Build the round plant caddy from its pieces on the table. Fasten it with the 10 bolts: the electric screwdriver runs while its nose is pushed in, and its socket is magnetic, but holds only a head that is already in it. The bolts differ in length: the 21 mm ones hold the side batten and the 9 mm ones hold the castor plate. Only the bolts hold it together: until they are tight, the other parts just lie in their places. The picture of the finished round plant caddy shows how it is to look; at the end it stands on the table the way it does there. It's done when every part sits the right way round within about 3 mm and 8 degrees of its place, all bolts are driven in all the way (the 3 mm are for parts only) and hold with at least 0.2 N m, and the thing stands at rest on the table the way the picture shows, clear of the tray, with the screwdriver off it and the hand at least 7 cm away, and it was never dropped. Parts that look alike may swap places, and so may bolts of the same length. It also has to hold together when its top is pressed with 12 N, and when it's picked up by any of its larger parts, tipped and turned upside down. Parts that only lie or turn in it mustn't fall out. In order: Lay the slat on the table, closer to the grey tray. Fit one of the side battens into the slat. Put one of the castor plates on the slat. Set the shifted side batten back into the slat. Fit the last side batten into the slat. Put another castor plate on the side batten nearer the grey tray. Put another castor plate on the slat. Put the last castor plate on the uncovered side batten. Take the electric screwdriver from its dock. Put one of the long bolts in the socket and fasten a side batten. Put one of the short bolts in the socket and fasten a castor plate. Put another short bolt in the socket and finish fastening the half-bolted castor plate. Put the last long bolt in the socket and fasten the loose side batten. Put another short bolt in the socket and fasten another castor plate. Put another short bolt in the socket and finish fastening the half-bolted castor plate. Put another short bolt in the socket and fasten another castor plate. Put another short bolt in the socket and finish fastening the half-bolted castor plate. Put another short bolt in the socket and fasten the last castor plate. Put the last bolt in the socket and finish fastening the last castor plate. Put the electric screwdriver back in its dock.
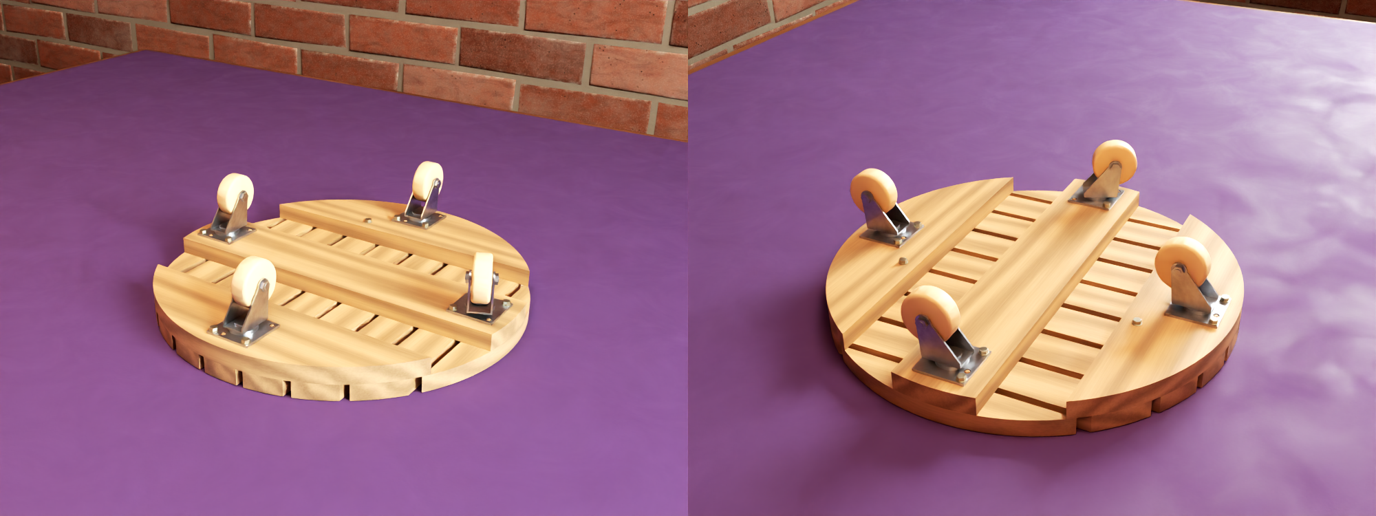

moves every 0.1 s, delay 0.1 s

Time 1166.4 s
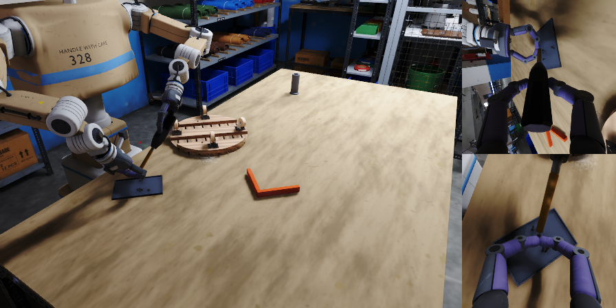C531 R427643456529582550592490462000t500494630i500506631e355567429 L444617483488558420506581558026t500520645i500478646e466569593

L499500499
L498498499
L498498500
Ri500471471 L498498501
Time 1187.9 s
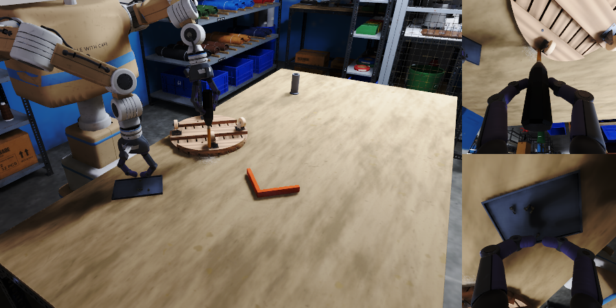C531 R428647461500600501401500512008t500487630i500512631e383543449 L480605502519595473571505570026t500520645i500478645e453529570

hold
hold
hold
hold
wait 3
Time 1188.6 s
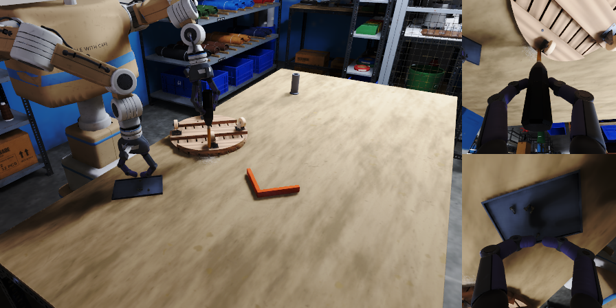C531 R428647461500600501401500512008t500487630i500512631e383543449 L480605502519595474571505570026t500520645i500478645e453529570

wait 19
L498500502
L498501502
L499503502
hold
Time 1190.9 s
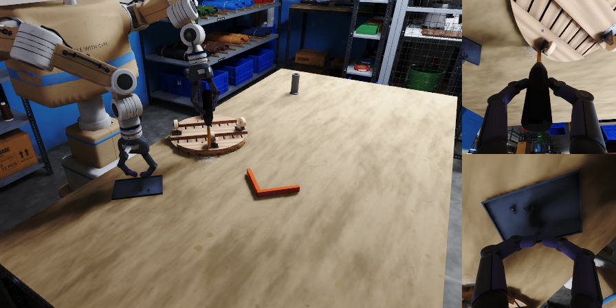C531 R427647461500600501401500512008t500487630i500512631e383543449 L480606502519594473571505570026t500520645i500478645e454529570

L499502501
L499502501
hold
L499502502
